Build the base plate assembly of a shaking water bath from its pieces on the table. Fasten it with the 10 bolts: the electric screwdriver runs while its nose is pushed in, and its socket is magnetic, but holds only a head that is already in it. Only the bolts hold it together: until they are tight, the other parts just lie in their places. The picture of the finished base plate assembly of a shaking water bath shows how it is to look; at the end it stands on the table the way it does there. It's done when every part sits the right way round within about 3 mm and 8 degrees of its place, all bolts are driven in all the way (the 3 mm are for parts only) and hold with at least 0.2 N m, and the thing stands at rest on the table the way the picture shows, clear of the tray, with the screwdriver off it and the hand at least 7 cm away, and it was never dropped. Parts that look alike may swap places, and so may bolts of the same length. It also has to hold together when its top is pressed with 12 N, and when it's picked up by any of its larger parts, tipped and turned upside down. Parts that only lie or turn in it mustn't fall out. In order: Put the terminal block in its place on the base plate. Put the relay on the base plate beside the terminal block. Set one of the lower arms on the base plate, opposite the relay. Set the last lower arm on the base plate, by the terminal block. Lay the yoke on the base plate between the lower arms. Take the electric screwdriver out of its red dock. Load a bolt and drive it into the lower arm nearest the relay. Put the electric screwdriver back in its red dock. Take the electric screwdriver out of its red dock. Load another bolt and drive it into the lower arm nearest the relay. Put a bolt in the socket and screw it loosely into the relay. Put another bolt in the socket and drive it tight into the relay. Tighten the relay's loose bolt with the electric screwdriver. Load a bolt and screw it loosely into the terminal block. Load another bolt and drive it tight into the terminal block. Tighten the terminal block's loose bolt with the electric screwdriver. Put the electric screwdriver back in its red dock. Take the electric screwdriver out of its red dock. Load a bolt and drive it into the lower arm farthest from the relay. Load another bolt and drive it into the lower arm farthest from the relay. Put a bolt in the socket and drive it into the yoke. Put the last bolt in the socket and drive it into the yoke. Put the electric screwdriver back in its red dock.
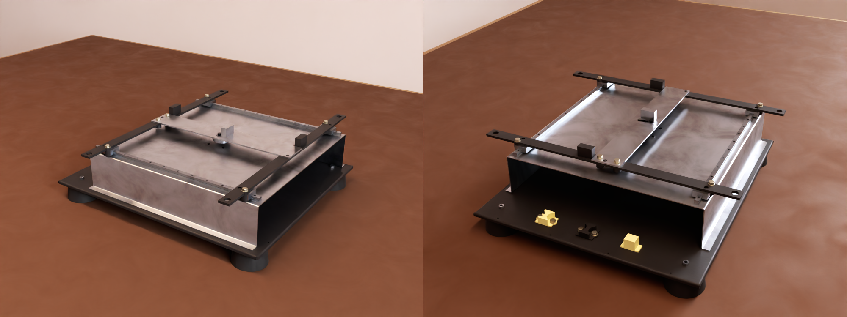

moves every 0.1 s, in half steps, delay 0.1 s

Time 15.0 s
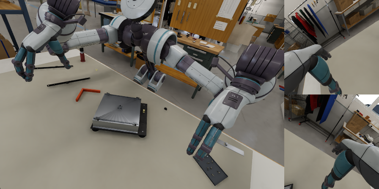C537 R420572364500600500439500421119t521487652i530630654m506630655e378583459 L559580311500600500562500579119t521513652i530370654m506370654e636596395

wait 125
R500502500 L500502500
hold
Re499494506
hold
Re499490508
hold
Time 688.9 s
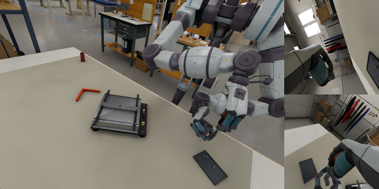C537 R598594339500600500457500410022t521534653i533576654m509577654e527573439 L598621339538515409589522540000t524451633i528435635m509445581e715607400

R497498500500480500500
R500498500500476500500
R501498502500476500500
R503498503500476500500
R501498502499476498500
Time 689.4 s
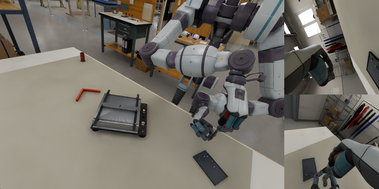C537 R598594339500600500475500403022t521534653i533576654m509577654e523571441 L598621339538515409589522540000t524451633i528435635m509445581e715607400

R500498503499474498500
R498498504500474500500
R498498501500476500500
R499498498500476500500
R499500498500476500500
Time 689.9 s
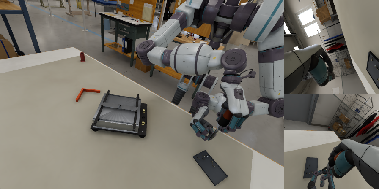C537 R598594340500600500498500400022t521534653i533576654m509577654e518570444 L598621339538515409589522540000t524451633i528435635m509445581e715607400

R500498500502476499500t500525492
R503498500502474499500
R503498500499474498500
R501500502499476498500i499490497
R500498503500476500500
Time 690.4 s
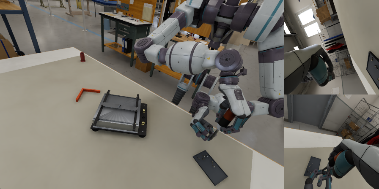C537 R598594339500600500522500403022t520534653i533576654m509577654e515567445 L598621339538515409589522540000t525451633i528435635m509445581e715607400

R498498501500476500500
R500498500502476499500
R500498500502476499500
R500498500500476500500
R498498501500476500500t501525493
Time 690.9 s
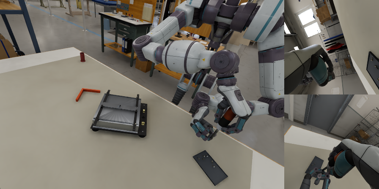C537 R598594340500600500544500410022t520534653i534576654m509577654e512565446 L598621339538515409589522540000t525451633i528435635m509445581e715607400

R501498502500476497500
R500500500500476497500 Lt500496498
R500500500500476500500
R500498500500476500500t502525492
R500498500500476500500 Lt500497498
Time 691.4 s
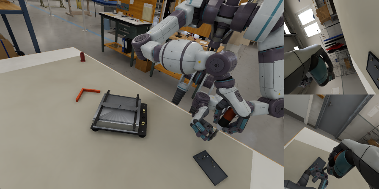C537 R598594340500600500564500423022t520534653i534576654m509577654e511563446 L598621339538515409589522540000t524451633i528435635m509445581e715607400

R500498500500476500500
R501498502502476499500
R500498500502476499500
R500500500500476500500
R498498501500478500500
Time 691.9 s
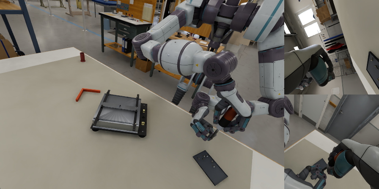C537 R599594340500600500580500440022t521534653i534576654m509577654e511561444 L598621339538515409589522540000t524451633i528435635m509445581e715607400

R498498501500478500500
R500498500500476500500
R500498500501476502500
R500498500501476502500
R500500500500478500500
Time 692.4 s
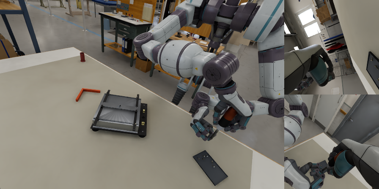C537 R598594340500600500591500459022t521534653i534576654m509577654e513559441 L598621339538515409589522540000t524451633i528435635m509445581e715607400

R500500500500488500500
hold
hold
hold
Re562590510
hold
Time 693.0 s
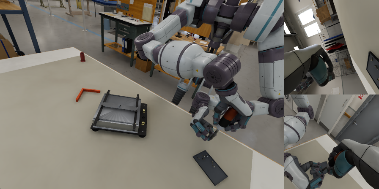C537 R598594340500600500594500466022t521534653i534576654m509577654e514559439 L598621339538515409589522540000t524451633i528435635m509445581e715607400

hold
hold
hold
L500502503499500498500
R500492500m499487495
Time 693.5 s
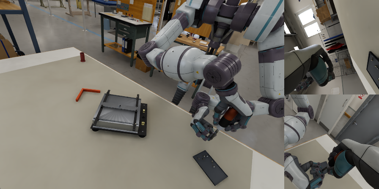C537 R598594340500600500594500466022t521534653i534576654m509577654e522570440 L598621339538515409589522540000t524451633i528435635m509445581e715607400

R500482500
R501470502i498490496
R498462501
R498460501 L500502500
R500468500
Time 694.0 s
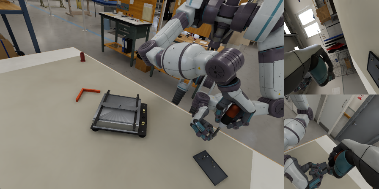C537 R598589340500600500594500466022t521534653i533576654m509577654e521568439 L598621339538514409589522540000t524451633i528435635m509445581e715607400

R500482500
R500492500
hold
hold
hold
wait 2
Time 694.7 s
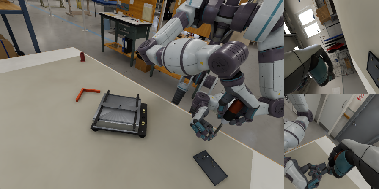C537 R598585340500600500594500466022t521534653i533576654m509577654e521566438 L598621339538514409589522540000t524451633i528435635m509445581e715607400

hold
hold
hold
Rt502525493
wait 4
Lt499497499
hold
hold
hold
R500506500
R501518502
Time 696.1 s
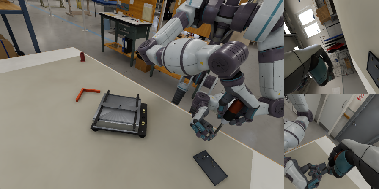C537 R598585340500600500594500466022t521534653i533576654m509577654e521566438 L598621339538514409589522540000t523450633i528435635m509445581e715607400

R501528502
R501530502
R500526500
R500518500
R500508500 Lt501497499
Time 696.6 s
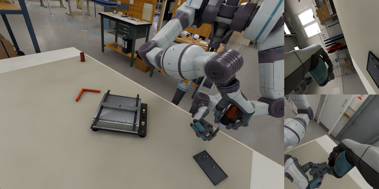C537 R598592340500600500594500466022t521534653i533576654m509577654e522569440 L598621339538514409589522540000t523450633i528435635m509445581e715607400

R501504502
R502502499
Lt501497498
R500500500
R500502500
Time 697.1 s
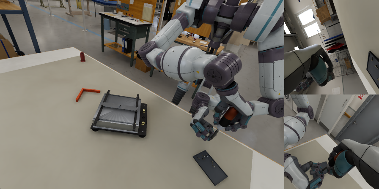C537 R599594340500600500594500466022t521534653i533576654m509577654e522570440 L598621339538514409589522540000t523450633i528435635m509445581e715607400

R500502500
R500502500
hold
hold
hold
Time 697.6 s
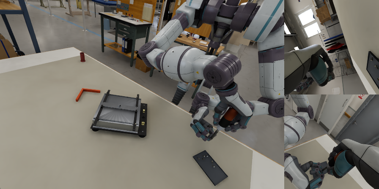C537 R599594340500600500594500466022t521534653i533576654m509577654e522570440 L598622339538514409589522540000t524450633i528435635m509445581e715607400

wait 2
Rm499487494
R500500500500502500500
R498498501500512500500
R500498500500522500500
R500498500500524500500 L500498503
R501498502500524500500
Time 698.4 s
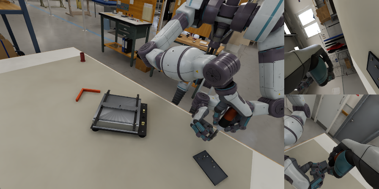C537 R598594340500600500591500458022t521534653i533576654m508577654e522571442 L598621339538514409589522540000t524450633i528435635m509445581e715607400

R501498502499524498500
R501500502497524500500
R500498500498524501500
R500498500500524500500
R500498500500524500500
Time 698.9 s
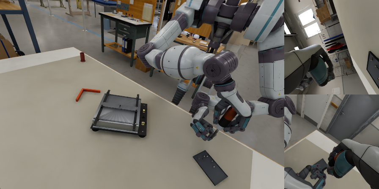C537 R598594340500600500579500438022t521534653i533576654m508577654e521574445 L598621339538514408589522540000t524450633i528435635m509445581e715607400

R500500500500524500500 L500500500
R500498500500524500500
R499498498498524501500
R502498499498524501500
R503498500500524500500
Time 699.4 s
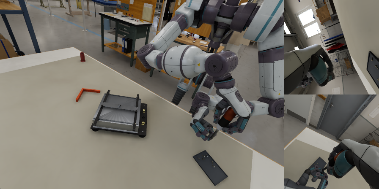C537 R598594340500600500564500423022t521534653i533576654m508577654e521576447 L598621339538514409589522540000t524450633i528435635m509445581e715607400

R501498502500524500500
R500500500498524501500
R500500500498524501500
R500498500500524500500t502525492
R500498500500524500500
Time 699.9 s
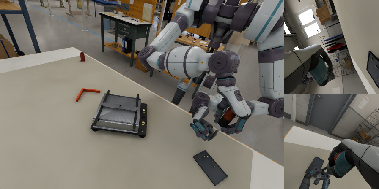C537 R598594340500600500543500410022t521534653i533576654m508577654e523580449 L598621339538514409589522540000t524450633i528435635m509445581e715607400

R500498500500524500500
R500498500500524500500
R500498500498524501500
R501500502498524501500
R501500502500524500500
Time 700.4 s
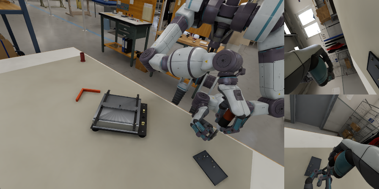C537 R598594339501600500521500402022t521534653i533576654m508577654e526583449 L598621339538514409589522540000t523450633i528435635m509445581e715607400

R500500500501524502500
R500498500500524503500 L500500500
R500498500498524501500
R500500500500524500500
R500498500500524500500
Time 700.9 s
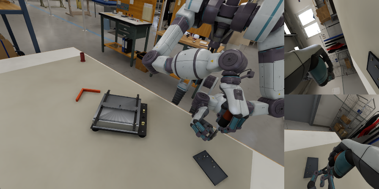C537 R598595340500600500497500400022t521534653i533576654m508577654e531585448 L598621339538514409589522540000t524450633i528435635m509445581e715607400

R500498500500524503500 Lt501497498
R500498500500524503500
R500498500500524500500m500487495
R500500500500524500500
R500498500501524502500
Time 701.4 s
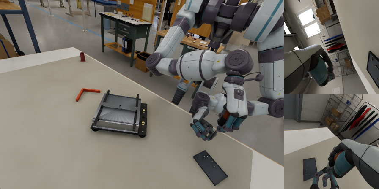C537 R598595339501600500474500403022t521534653i533576654m508577654e536588446 L598621339538514409589522540000t524451633i528435635m509445581e715607400

R500498500501524502500
R502500499500520503500
R501498502500512503500
R501498502
hold
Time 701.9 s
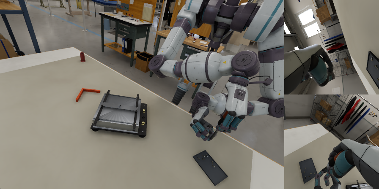C537 R598595339500600500457500410022t521534653i533576654m509577654e542589443 L598621339538514409589522540000t524450633i528435635m509445581e715607400

R500500500
Re577558523
R500498500
R503498503500500500500e515512506 Lt501497499
R500492500498496501500e469480494
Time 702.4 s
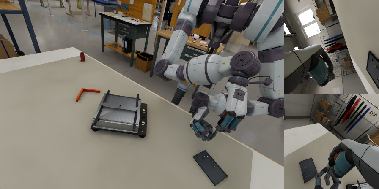C537 R598595339501600501457501410022t521534653i533576654m509577654e552596446 L598622339538514409589522540000t524451633i528435635m509445581e715607400

R497498500500486500500e460480499
R497498500500478500500 L498502501
R500496500500474500500t501525492
R503498500500474500500
R501498502500474500500
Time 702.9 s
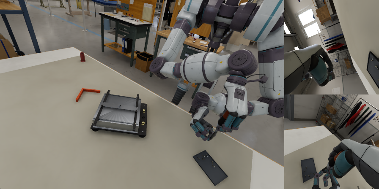C537 R598594339499600500470500405022t521534653i533576654m509577654e544592446 L598621339538514409589522540000t524450633i528435635m509445581e715607400

R498498501499474498500
R497498500499474498500e472492510
R498498501500474500500
R500498500500474500500i498491497
R500498500500478497500
